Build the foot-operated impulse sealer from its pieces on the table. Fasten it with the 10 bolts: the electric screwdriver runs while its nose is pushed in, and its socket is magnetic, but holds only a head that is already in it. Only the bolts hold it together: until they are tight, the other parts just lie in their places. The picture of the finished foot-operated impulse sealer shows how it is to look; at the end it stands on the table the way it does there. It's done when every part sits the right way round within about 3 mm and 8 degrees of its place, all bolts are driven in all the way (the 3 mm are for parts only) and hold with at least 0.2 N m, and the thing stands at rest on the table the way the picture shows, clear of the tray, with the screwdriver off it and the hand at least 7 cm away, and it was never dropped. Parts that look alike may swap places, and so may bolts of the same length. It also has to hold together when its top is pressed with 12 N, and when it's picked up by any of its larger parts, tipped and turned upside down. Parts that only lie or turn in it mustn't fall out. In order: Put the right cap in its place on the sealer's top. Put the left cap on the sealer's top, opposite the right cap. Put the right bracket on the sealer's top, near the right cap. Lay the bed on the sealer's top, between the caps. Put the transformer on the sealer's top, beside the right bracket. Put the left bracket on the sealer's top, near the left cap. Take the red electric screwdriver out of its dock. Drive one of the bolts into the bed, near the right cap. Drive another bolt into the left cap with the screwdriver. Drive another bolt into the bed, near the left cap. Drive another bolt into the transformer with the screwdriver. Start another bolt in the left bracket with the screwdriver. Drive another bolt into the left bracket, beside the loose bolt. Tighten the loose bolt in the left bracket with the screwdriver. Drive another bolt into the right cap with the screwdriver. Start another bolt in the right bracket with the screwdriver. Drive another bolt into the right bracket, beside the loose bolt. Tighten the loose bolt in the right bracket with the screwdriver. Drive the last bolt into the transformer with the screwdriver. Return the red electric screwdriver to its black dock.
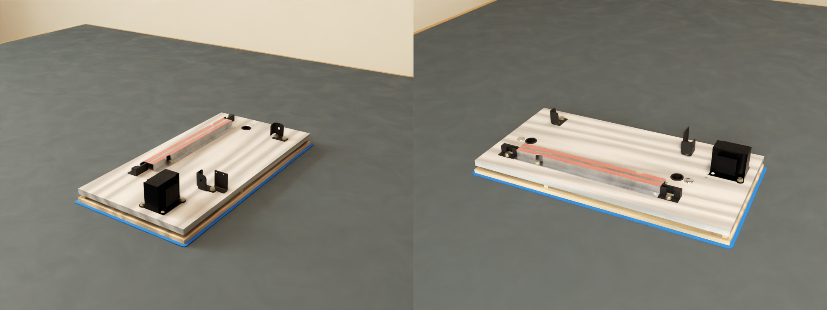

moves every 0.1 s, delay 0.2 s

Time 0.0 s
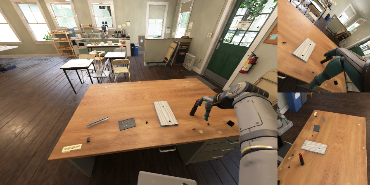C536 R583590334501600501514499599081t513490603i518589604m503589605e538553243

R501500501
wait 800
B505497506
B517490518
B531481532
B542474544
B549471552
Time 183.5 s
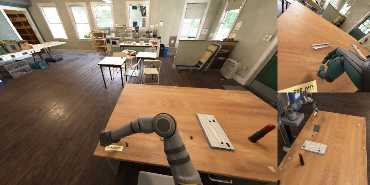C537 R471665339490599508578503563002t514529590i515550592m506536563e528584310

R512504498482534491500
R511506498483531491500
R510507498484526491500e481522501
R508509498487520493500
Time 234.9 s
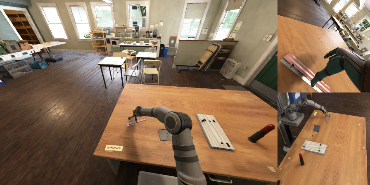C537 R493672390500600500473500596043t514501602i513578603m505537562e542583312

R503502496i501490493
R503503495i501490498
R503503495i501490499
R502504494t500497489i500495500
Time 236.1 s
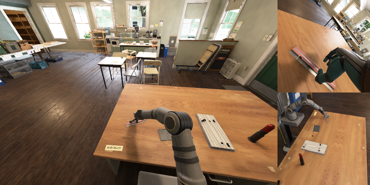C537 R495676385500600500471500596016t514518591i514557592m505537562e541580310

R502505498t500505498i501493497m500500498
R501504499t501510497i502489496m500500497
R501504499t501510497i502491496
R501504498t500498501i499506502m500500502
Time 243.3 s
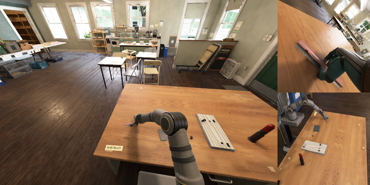C537 R495683383500600501470499595006t515526590i515551591m505537560e538582311

hold
Ri501493498m500500497
hold
Rt501507497m500500497
hold
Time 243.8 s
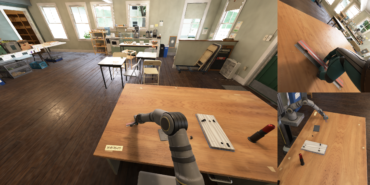C537 R495683383500600501470499595006t515526590i515551592m505537557e538582311

Rm500500498
Rm500501498
hold
hold
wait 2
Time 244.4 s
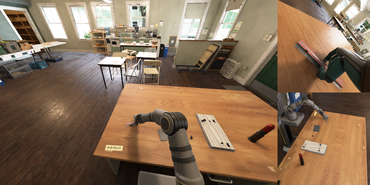C537 R495683384500600501470499595006t515526590i515551592m505538553e538582311

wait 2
R501496500
R501489500
R501482500
R501477500i501493496
R501479500
hold
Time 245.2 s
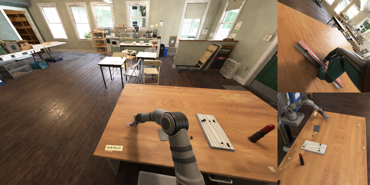C537 R496680384500600501470499595006t515526590i515551592m505538553e539580310

hold
hold
hold
hold
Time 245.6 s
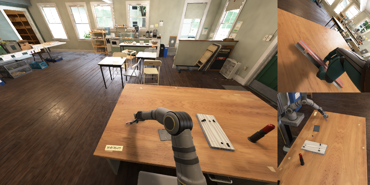C537 R495676384500600501470499595006t515526590i515551592m505538553e540579309

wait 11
B500497500
B500490500
B500478500
B500466500
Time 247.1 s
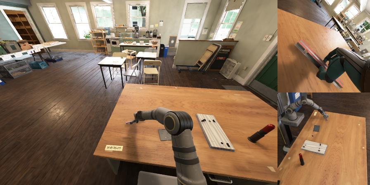C537 R496676384500600501470499595006t515526590i515551592m505538553e542579309

B500454500
B500445500
B500438500
B499433500
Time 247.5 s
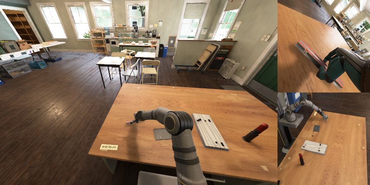C536 R505679383500600501470499595006t515526590i515551592m505538553e553582308

R500499500 B499429500
B500428500
B500430500
B500434500
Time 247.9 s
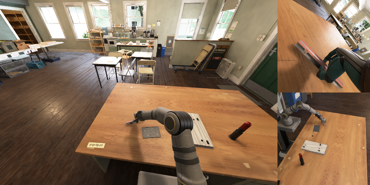C536 R499672380500600501469499595006t515526590i515551592m505538553e548576306

B499440500
B500447500
B500457500
B500468500
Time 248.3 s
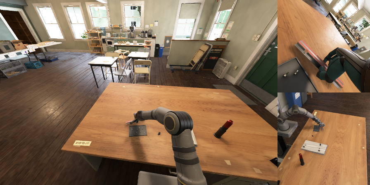C537 R501676379500600501469499595006t515526590i515551592m505538553e549579305

B500481499
hold
hold
Rt500506498
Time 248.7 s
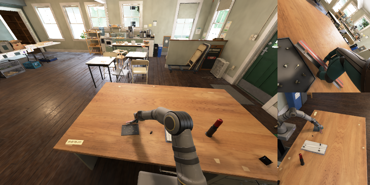C536 R496676382500600501470499595006t515526590i515551592m505538553e541580308

hold
hold
hold
hold
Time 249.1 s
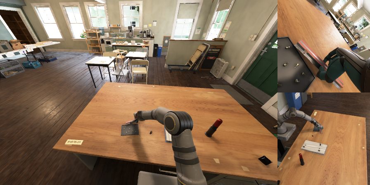C536 R496676382500600501470499595006t515526590i515550592m505538553e541580308

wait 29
R506497499500503500500
R512494498500507500500
R522491496500513500500
R530488495500519500500
